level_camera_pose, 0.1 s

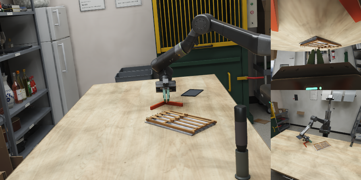R 117 478 1698, -8 51 -86, 100 4 -7, 6. Base. Camera 1312, -3 24 97, 99 11 0
R529620675492551414600504493006 B500500500

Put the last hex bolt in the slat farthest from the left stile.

R528623673492548413600500491004
